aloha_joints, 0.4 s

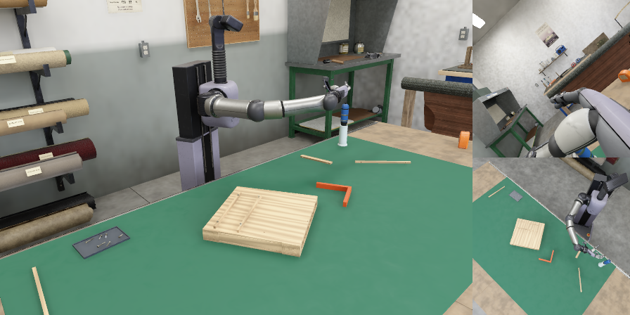R joints 91 19 95 52 0 -55 3, 583 104 325, -57 82 8, 82 57 3, 81, tips 13 -10 103, 20 89 104, 5 89 105, -8 34 55. Torso joints 654. Base. Camera 950 -1589 654, -43 82 -37, 89 45 -4
[1.587, 0.333, 1.652, 0.909, 0.001, -0.953, 0.061, 1.00, 0.013, -0.010, 0.103, 0.020, 0.089, 0.104, 0.005, 0.089, 0.105, -0.008, 0.034, 0.055, 0.654, 0.000, 0.000, 0.000]

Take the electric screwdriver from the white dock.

[1.586, 0.343, 1.655, 0.920, 0.003, -0.953, 0.059, 1.00, 0.013, -0.010, 0.103, 0.020, 0.088, 0.104, 0.005, 0.089, 0.105, -0.008, 0.034, 0.055, 0.654, 0.036, 0.080, 0.079]
